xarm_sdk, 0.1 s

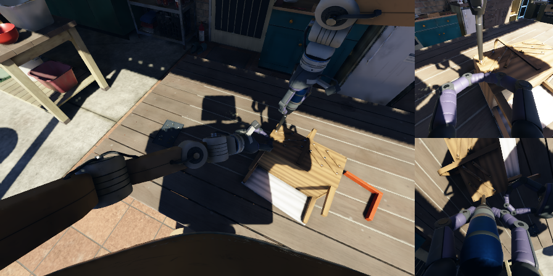R 484 -263 276, -1 -1 -100, -50 87 0, 23, tips 0 -21 145, 0 18 145. L 450 -213 176, 46 -80 -38, -87 -50 0, 0, tips 0 7 129, 0 -5 130. Base. Head 0 55. Camera 91 -2 676, 57 0 -82, 0 -100 0
right.set_servo_cartesian([484.5, -263.3, 276.5, -179.9, -0.9, -150.0])
right.set_gripper_position(153)
right.move_thumb(0.0, -20.9, 144.7)
right.move_index(0.0, 18.3, 145.2)
left.set_servo_cartesian([449.6, -212.7, 176.3, 179.8, -67.8, -59.7])
left.set_gripper_position(0)
left.move_thumb(0.0, 6.6, 129.3)
left.move_index(0.0, -4.9, 130.2)
base.move(0.0, 0.0, 0.0)
head.move(0.0, 55.0)

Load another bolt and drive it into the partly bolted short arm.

right.set_servo_cartesian([482.9, -263.3, 277.9, -179.9, -0.9, -150.0])
right.set_gripper_position(55)
right.move_thumb(0.0, -0.3, 135.8)
right.move_index(0.0, -11.5, 130.4)
left.set_servo_cartesian([449.4, -212.6, 176.3, 179.7, -67.8, -59.7])
left.move_thumb(0.0, 4.0, 127.6)
left.move_index(0.0, -0.8, 127.8)
